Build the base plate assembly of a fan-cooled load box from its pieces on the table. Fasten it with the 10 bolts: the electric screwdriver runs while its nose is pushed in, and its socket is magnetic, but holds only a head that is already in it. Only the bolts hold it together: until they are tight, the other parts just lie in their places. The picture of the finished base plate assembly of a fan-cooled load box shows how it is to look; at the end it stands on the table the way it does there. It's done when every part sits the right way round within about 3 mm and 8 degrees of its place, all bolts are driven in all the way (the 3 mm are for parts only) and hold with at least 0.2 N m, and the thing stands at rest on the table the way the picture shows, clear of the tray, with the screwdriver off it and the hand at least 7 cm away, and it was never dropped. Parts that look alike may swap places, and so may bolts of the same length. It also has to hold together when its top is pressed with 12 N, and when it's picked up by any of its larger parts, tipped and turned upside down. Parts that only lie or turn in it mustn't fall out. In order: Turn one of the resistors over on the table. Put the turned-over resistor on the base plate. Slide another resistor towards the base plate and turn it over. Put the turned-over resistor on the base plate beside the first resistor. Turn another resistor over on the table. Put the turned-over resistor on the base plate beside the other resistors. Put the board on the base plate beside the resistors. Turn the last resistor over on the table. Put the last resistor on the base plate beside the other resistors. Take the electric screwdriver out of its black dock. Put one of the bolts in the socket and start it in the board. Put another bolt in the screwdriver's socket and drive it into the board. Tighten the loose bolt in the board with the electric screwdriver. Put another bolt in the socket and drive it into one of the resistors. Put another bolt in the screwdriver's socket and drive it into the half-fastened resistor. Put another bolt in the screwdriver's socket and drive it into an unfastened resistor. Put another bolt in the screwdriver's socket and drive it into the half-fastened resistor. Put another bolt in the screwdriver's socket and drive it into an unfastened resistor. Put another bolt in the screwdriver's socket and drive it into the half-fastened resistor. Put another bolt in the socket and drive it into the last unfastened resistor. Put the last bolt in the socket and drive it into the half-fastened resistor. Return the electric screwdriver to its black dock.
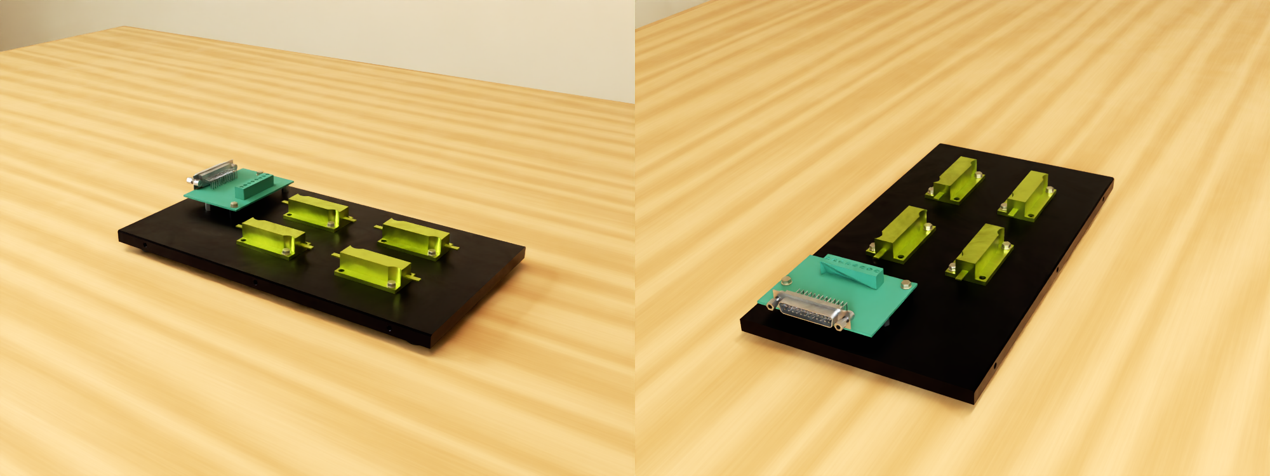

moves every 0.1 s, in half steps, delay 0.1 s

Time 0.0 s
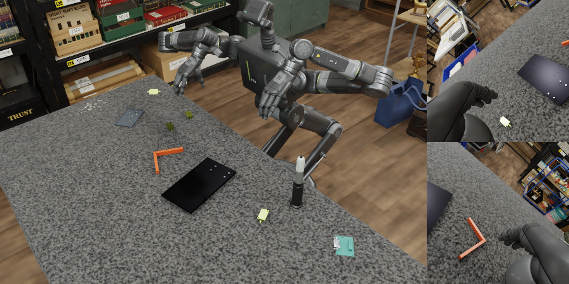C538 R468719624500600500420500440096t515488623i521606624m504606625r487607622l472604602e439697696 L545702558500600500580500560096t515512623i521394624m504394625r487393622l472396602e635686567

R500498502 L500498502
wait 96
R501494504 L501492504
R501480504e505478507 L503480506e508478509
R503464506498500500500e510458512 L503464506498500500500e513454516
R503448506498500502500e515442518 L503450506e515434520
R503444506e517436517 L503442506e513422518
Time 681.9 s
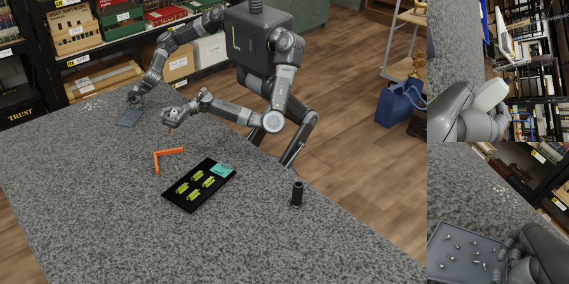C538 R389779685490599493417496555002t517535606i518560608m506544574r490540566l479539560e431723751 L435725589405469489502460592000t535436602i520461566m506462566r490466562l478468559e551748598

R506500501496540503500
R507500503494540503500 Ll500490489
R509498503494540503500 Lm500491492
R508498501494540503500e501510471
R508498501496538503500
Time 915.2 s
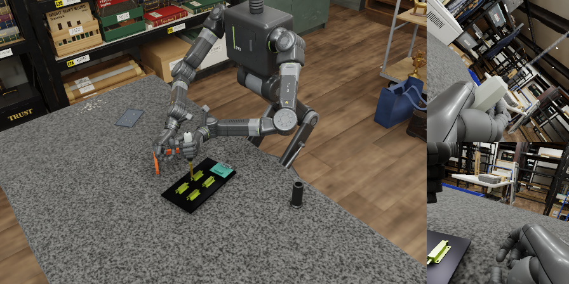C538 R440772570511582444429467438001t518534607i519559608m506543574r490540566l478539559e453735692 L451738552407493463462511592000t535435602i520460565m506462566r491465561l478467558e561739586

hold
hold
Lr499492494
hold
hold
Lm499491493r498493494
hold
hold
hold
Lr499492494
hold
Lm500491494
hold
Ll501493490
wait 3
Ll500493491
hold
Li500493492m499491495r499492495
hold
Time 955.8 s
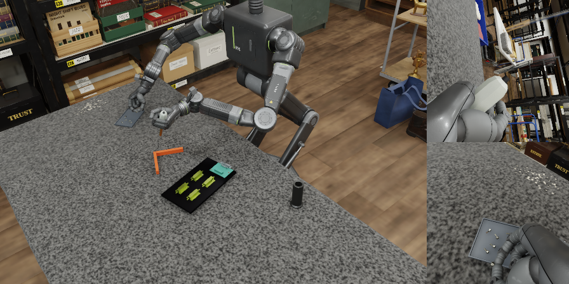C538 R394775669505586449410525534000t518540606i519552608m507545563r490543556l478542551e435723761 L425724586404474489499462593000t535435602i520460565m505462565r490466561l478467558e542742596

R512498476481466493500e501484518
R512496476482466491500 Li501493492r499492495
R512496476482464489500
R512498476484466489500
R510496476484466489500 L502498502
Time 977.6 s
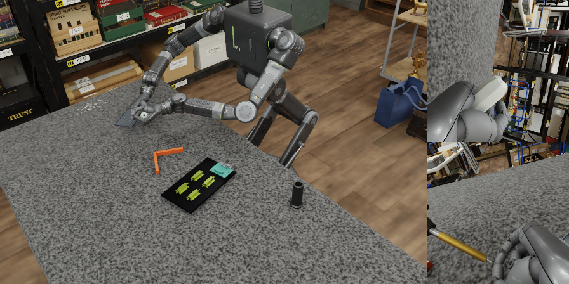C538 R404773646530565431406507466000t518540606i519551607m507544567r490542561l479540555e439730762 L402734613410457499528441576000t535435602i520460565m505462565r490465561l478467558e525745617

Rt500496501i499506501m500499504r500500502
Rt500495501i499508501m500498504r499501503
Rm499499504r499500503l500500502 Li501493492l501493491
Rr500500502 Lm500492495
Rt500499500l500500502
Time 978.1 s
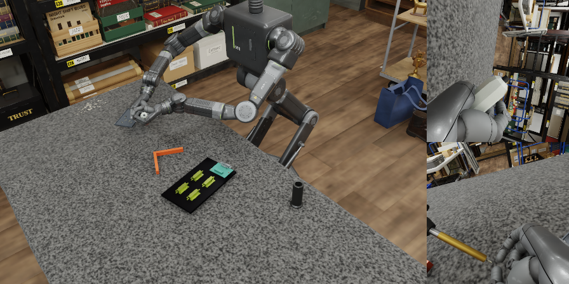C538 R404773646530565431406507466000t518536607i518559608m506542573r490542564l479540557e439730762 L402734613410457499528441576000t535435602i520460565m505462565r490465561l478467558e525745617

Rm500501501r500499501 Ll500493491
Rm500501501
Rr500499501l500499501
L504494497
L507488491
L515482479498498498500
L532476460493496495500
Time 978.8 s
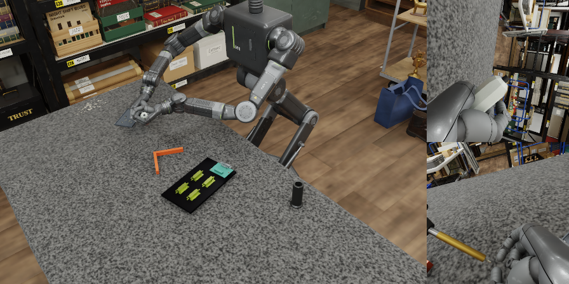C538 R404773646530565431406507466001t518535607i518560608m506543574r490540566l478539559e439730762 L402733612410457499528441576000t535435602i521460565m505462565r490465561l478467558e525745616

R502492500 L553472442488492490500
R502482498 L573468429482486487500i500493493l500493491e553498438
R509474490500498502500 L583468429477482486500
R529478467501496508500 L586470431475482484500
R551488441504492512500 L582472435475482482500e558490446
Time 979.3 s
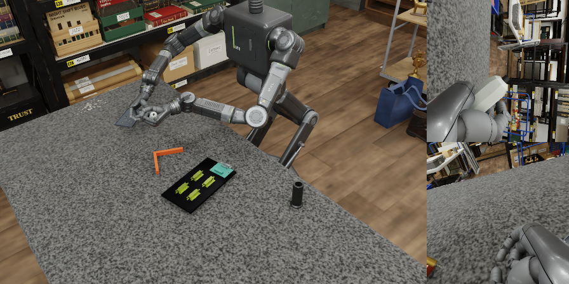C538 R405770646530566431406507466001t518535607i518560608m506543574r490540566l478539560e439729762 L415727598407464495516449584000t535435602i520460565m505462565r490465561l478467558e536745604

R565496418506490513500 L588474431475480482500
R567494406507490515500 L589476428475480482500
R571496403505490517500 L587480425475480482500e567480452
R572494407505490517500 L583482427473480482500
R570492411505490517500e514524414 L583486427473478482500
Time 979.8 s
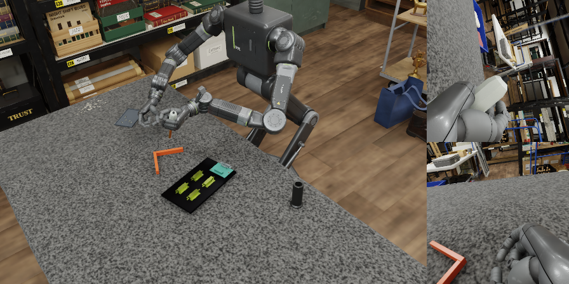C538 R419769626527572436409498458001t518535607i518560608m506543574r490540566l478539560e441739745 L437723580403478487494468595000t535435602i520460565m505462565r490465561l478467558e553742591

R568492409503490518500 L583490427473478482500r500492494
R567498406503488518500 L585494425472478480500e571468464
R563500404503488516500 L585498425472480480500
R559498407501490516500 L581506428472480480500
R562496409501490518500e529502410 L574518433473480482500r499492495
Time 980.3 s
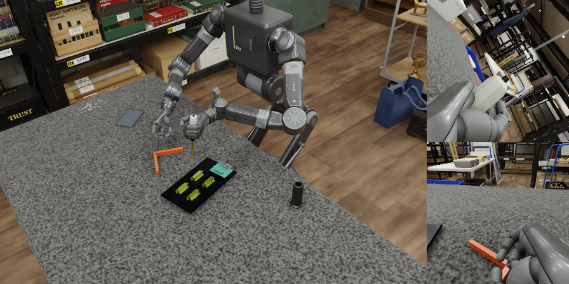C538 R436769602522578441415486449001t518535607i518560608m506543574r490540566l478539560e446744723 L458722561404489473474494596000t535435602i520460565m505462565r491465561l478467558e571735582

R568496408501490518500 L560532447477482484500
R568496409501490518500 L542542462484488489500
R568500411499490516500e544490411 L521544480
R565498416499490516500 L509536490498498498500r498492494
R564498420498490514500e533466419 L502524500
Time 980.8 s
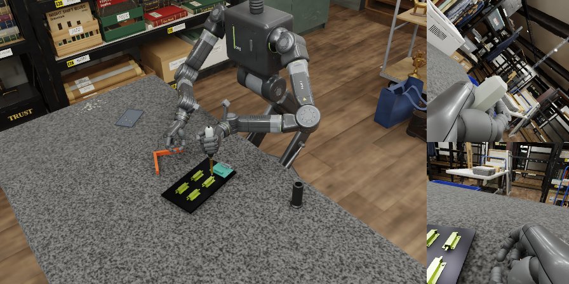C538 R452769579516581444423474442001t518535607i518560608m506543574r490540566l478539560e456743700 L471731547407494463463513592000t535435602i520460565m505462565r491465561l478467558e582733581

R556498434498492512500e521458430 L500512502
R533506458500496510500
R515514483e508486476 L499500504
R504508497
R498500502498498500500
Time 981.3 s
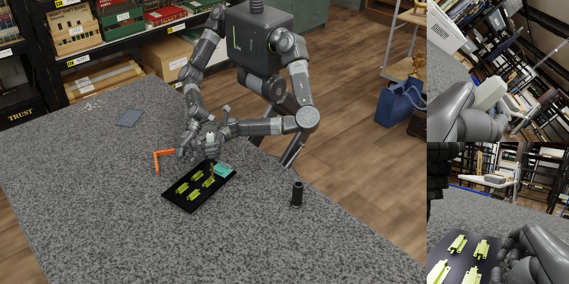C538 R464771564511582444429467437001t518535607i518560608m506543574r490540566l478539560e462736685 L472735547407494463463513592000t535435602i520460565m505462565r490465561l478467558e582734582

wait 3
Lr499492495
hold
hold
Lm500492494
hold
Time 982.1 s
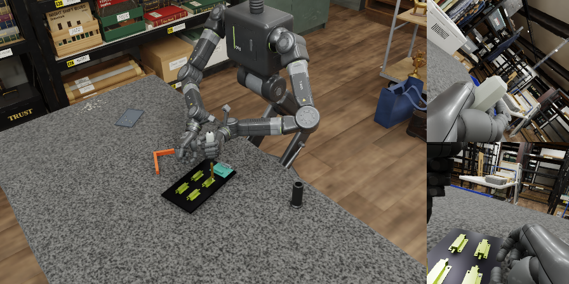C538 R463771564511582444430467437001t518535607i518560608m506543574r490540566l478539560e461736685 L472735547407494463463513592000t535435602i520460565m505462565r490465561l478467558e582734582

hold
L501496504500500498500
hold
Lm500492495
hold
Lr500492494
hold
L500496502
hold
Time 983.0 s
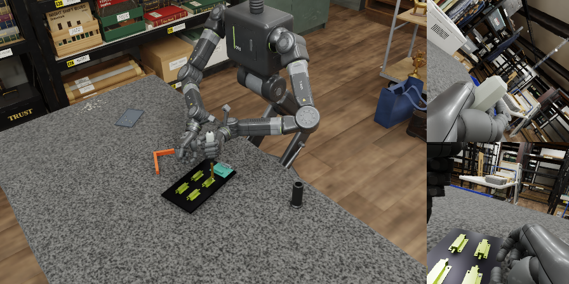C538 R463771564511582444430467437001t518535607i518560608m506543574r490540566l478539560e461736685 L472735547407494463463514592000t535435602i520460565m506462565r491465561l478467558e582734582

hold
Lm499492495r499492495
hold
Lr498492495
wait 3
Lr499492494
Li501492493
hold
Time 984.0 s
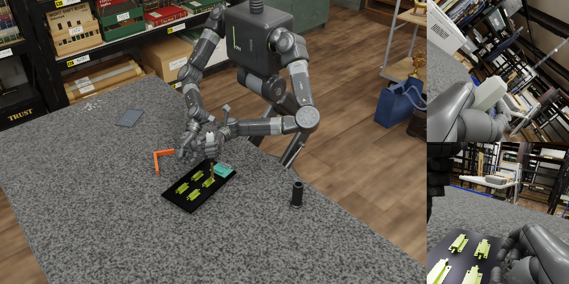C538 R463771564511582444430467437001t518535607i518560608m506543574r490540566l478539560e461736685 L472735547407494463463514592000t535435602i520460565m505462565r490465561l478467558e582734582

hold
hold
Li501493493
hold
hold
Lm500492495
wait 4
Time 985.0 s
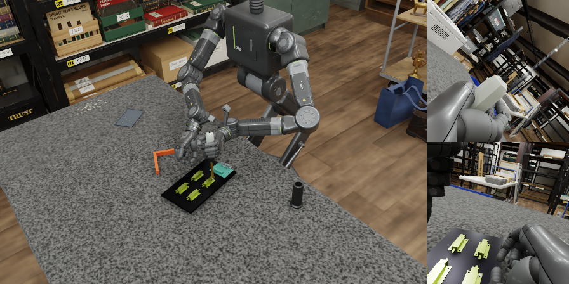C538 R463771564511582444430467437001t518535607i518560608m506543574r490540566l478539560e461736685 L472735547407494463463514592000t535435602i521460565m505462565r490465561l478467558e582734582

Li500492493
hold
Li500493493
hold
hold
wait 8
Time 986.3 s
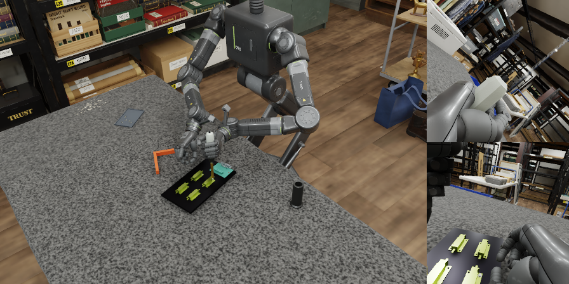C538 R463771564511582444430467437001t518535607i518560608m506543574r490540566l478539560e461736685 L472735547407494463463514592000t535435602i520460565m505462565r490465561l478467558e582734582

hold
hold
hold
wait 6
Lr500492495
hold
